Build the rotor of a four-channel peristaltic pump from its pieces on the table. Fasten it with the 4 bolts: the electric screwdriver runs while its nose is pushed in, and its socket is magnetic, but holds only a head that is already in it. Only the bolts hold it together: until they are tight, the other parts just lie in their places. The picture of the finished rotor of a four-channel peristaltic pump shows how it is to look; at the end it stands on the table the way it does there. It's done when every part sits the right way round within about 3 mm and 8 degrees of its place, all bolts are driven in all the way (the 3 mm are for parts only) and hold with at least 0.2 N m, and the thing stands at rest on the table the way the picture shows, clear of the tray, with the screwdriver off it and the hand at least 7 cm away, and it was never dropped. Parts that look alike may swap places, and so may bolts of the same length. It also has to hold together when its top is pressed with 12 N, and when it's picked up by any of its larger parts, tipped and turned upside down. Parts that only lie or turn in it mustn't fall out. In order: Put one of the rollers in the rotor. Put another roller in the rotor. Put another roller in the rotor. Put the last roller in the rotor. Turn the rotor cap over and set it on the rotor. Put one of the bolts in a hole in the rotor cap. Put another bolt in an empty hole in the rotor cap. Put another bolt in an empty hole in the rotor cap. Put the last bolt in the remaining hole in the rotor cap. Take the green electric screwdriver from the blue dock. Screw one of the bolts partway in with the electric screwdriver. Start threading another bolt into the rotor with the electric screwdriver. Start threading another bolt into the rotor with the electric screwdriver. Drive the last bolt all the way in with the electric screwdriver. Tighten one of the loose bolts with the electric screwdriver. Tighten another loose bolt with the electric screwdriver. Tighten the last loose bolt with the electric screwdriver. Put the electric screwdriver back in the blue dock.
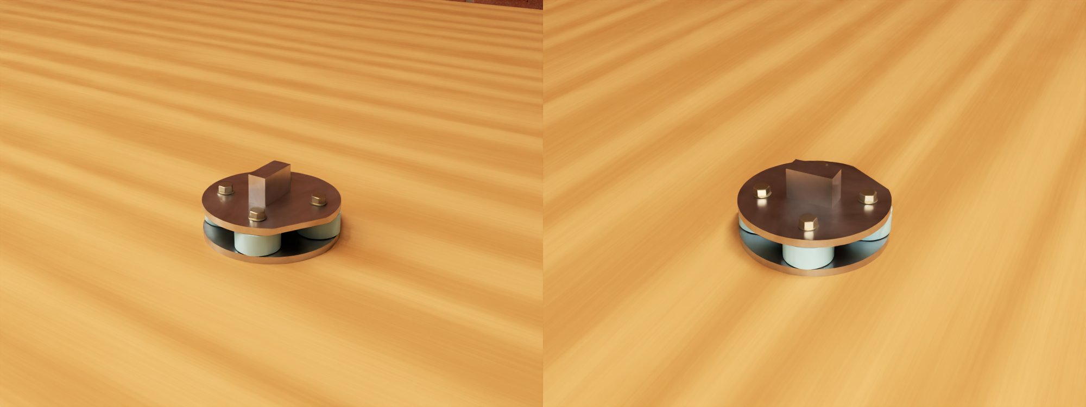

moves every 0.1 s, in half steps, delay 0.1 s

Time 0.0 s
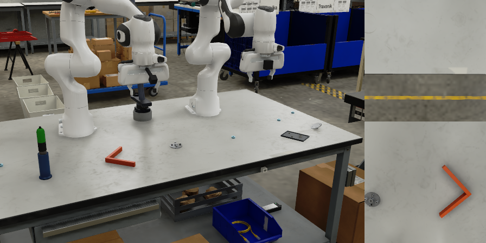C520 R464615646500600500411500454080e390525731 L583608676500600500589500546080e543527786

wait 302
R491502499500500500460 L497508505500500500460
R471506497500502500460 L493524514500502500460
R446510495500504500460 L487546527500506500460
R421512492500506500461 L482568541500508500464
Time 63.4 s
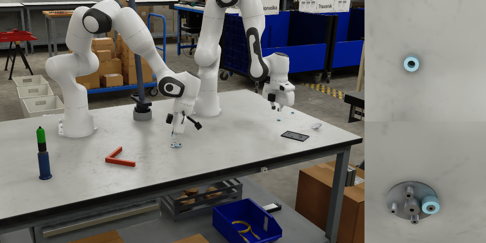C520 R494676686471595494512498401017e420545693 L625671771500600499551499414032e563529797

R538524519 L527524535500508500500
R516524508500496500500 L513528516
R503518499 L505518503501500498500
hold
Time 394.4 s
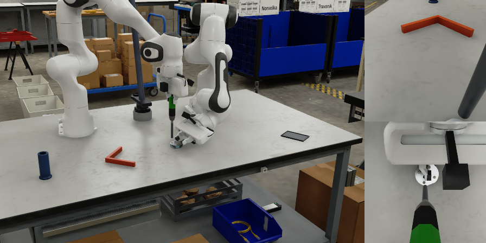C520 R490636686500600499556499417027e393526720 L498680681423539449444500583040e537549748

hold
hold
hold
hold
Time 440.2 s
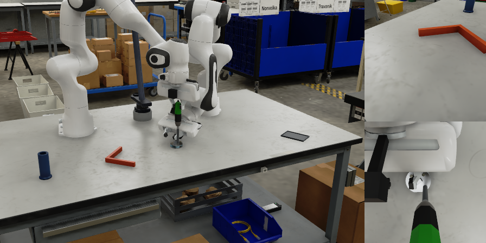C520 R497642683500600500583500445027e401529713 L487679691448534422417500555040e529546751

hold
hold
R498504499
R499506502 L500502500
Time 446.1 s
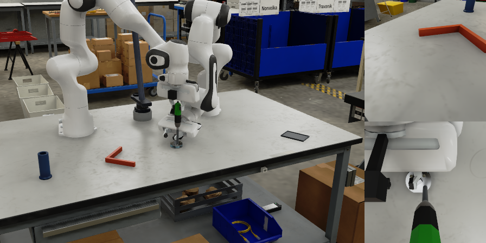C520 R497643683500600499583500445027e401529713 L487680691449534421416501555040e529547751

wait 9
R500506500
hold
R500506500
hold
hold
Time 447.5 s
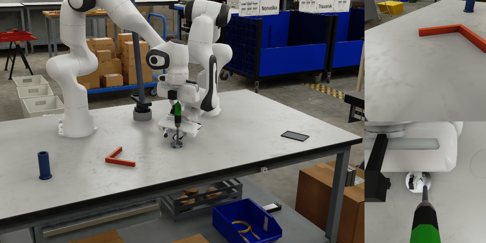C520 R497643682500600500583500445027e401529713 L487680691449534421416501555040e529547751

hold
hold
hold
hold
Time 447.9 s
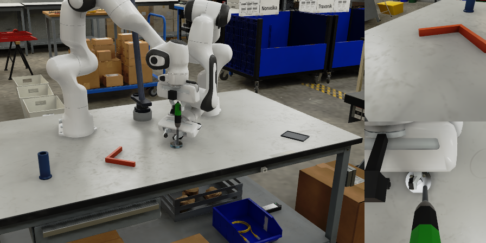C520 R497643682500600500583500445027e401529713 L487680691449534421416501555040e529547751

hold
hold
hold
hold
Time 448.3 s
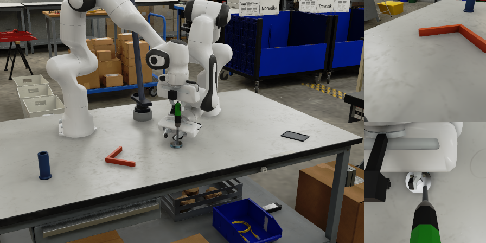C520 R497643682500600500583500445027e401529713 L487680691449534421416501555040e529547751

hold
hold
hold
hold
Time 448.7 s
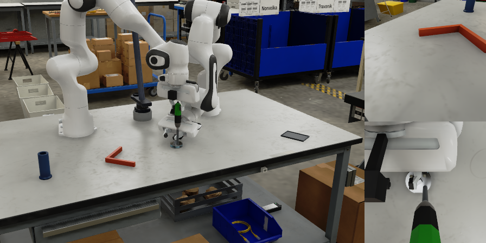C520 R497643682500600500583500445027e401529713 L487680691449534421416501555040e529547751

hold
hold
hold
hold
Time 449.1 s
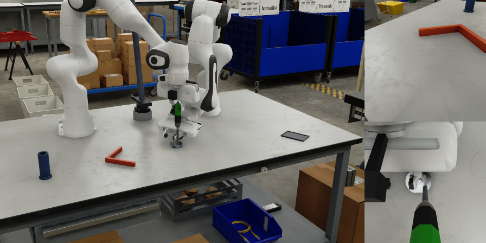C520 R497643682500600500583500445027e401529713 L487680691449534421416501555040e529547751

hold
hold
hold
hold
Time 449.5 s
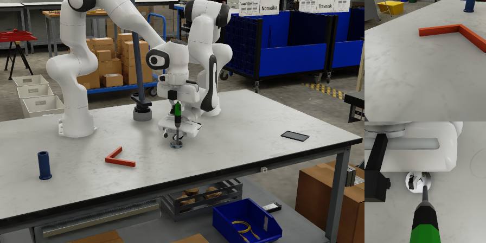C520 R497643682500600500583500445027e401529713 L487680691449534421416501555040e529547751

hold
hold
hold
hold
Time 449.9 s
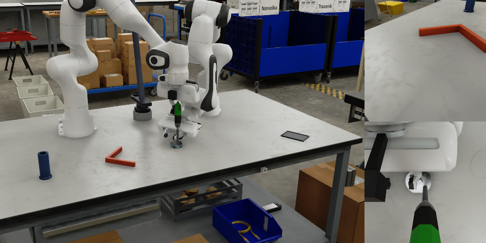C520 R497643682500600500583500445027e401529713 L487680691449534421416501555040e529547751

hold
hold
hold
hold
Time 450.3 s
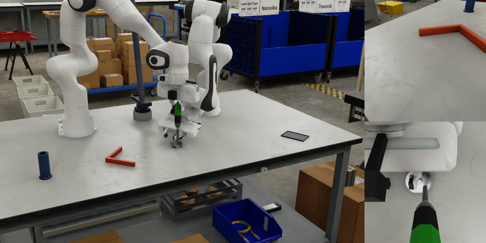C520 R497643682500600500583500445027e401529713 L487680691449534421416501555040e529547751

hold
R500506500
R500504500
hold
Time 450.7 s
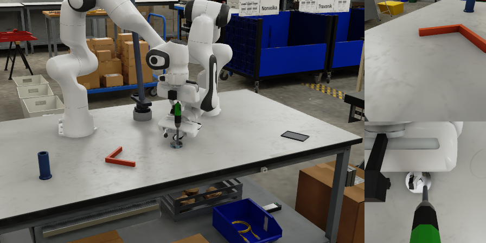C520 R497643682500600500583500445027e402529713 L487680691449534421416501555040e529547751

hold
hold
hold
hold
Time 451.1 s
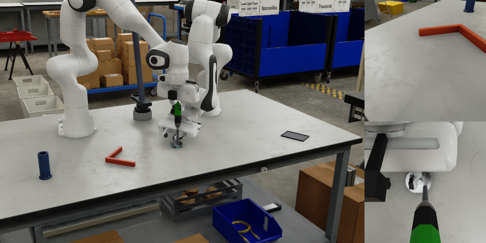C520 R497643682500600500583500445027e402529713 L487680691449534421416501555040e529547751

hold
hold
hold
hold
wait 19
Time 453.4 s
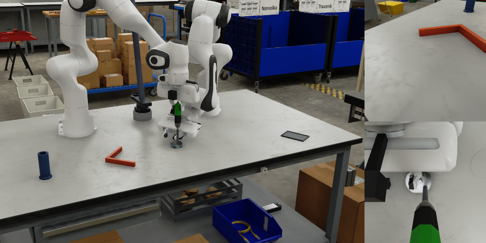C520 R497643682500600500583500445027e402529713 L487680691449534421416501555040e529547751

hold
hold
hold
hold
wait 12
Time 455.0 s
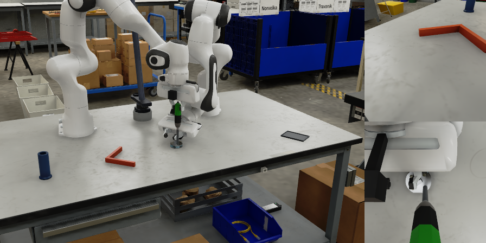C520 R497643682500600500583500445027e402529713 L487680691449534421416501555040e529547751

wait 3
R501498503
R501484503
R501472503
R506460506
R508464513
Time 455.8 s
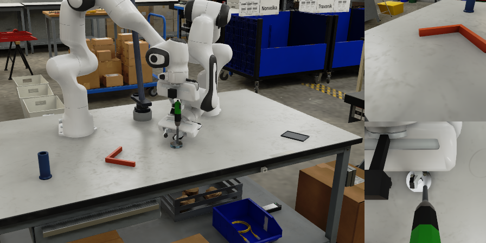C520 R497640683500600499583500445027e400528714 L487680691449534421416501555040e529547751

R513478523
R500500500 L500500500500500500500
hold
hold
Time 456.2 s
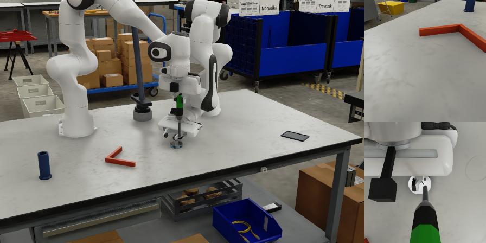C520 R498636685500600499584500445027e399528716 L487680691449534421416501555040e529547751

R500498500
hold
hold
hold
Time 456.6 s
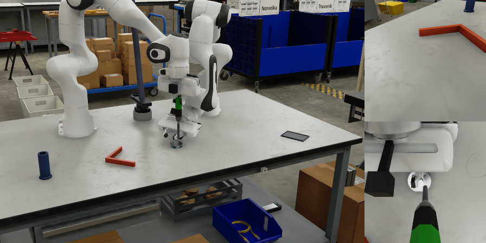C520 R497637684500600500583500445027e399528715 L487680691449534421416501555040e529547751

hold
hold
hold
hold
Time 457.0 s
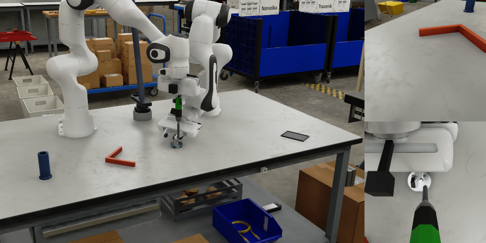C520 R497637684500600500583500445027e399528715 L487680691449534421416501555040e529547751

hold
hold
hold
hold
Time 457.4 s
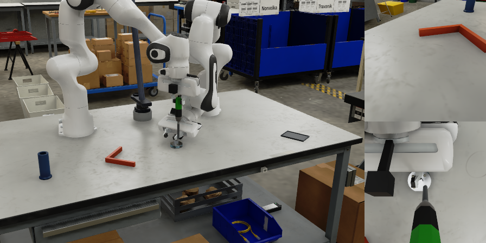C520 R497637684500600500583500445027e399528715 L487680691449534421416501555040e529547751

hold
hold
hold
hold
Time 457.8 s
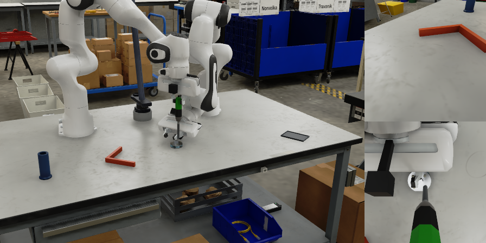C520 R497637684500600500583500445027e399528715 L487680691449534421416501555040e529547751

hold
hold
hold
hold
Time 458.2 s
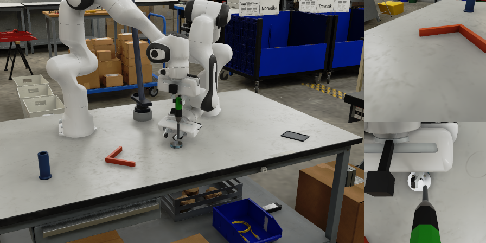C520 R497637684500600500583500445027e399528715 L487680691449534421416501555040e529547751

hold
hold
hold
hold
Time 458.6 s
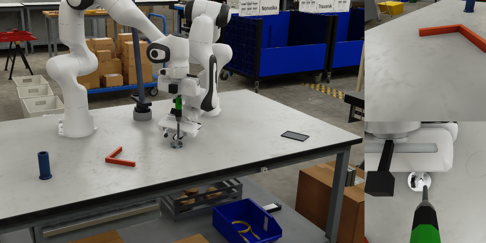C520 R497637684500600500583500445027e399528715 L487680691449534421416501555040e529547751

hold
hold
hold
hold
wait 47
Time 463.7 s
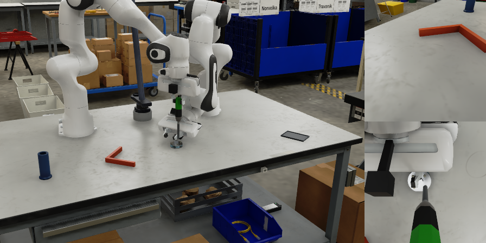C520 R497637684500600500583500445027e399528715 L487680691449534421416501555040e529547751

hold
hold
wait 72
R504498505
R509498516 L498502499502500501500
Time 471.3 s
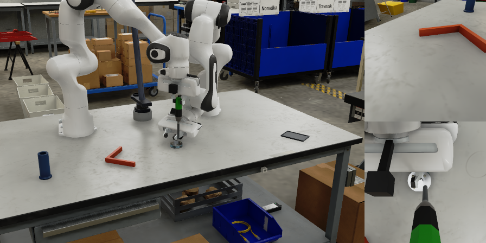C520 R497637684500600500583500445027e399528715 L487680691449534421416501555040e529547751

R512498522
R510496521 L497504501502500501500
R507496514
hold
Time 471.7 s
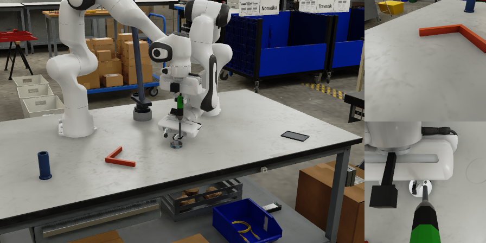C520 R499636688500600499583500445027e399528716 L487680691449534421416501555040e529547751

hold
hold
hold
hold
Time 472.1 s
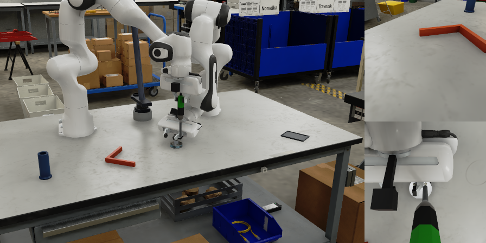C520 R500636688500600500583500445027e399528716 L487680691449534421416501555040e529547751

hold
hold
hold
hold
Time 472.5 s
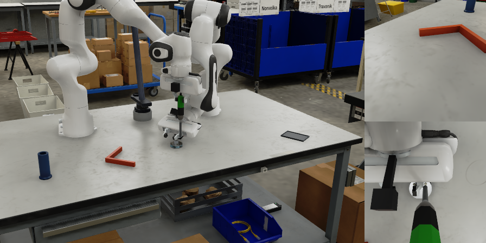C520 R500636688500600500583500445027e399528716 L487680691449534421416501555040e529547751

hold
hold
hold
hold
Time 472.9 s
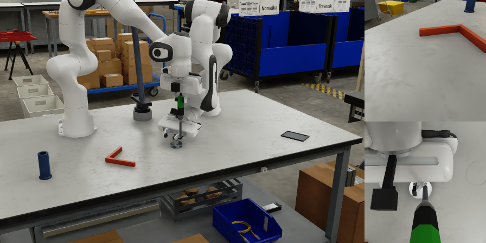C520 R500636688500600500583500445027e399528716 L487680691449534421416501555040e529547751

hold
hold
hold
hold
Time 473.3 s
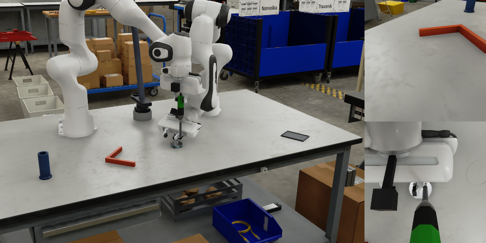C520 R500636688500600500583500445027e399528716 L487680691449534421416501555040e529547751

hold
hold
hold
hold
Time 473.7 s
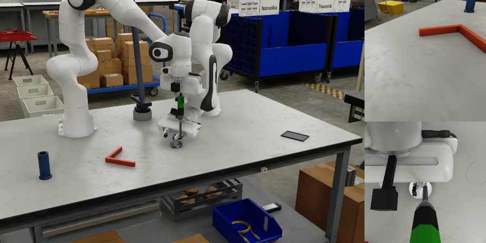C520 R500636688500600500583500445027e399528716 L487680691449534421416501555040e529547751

hold
hold
hold
hold
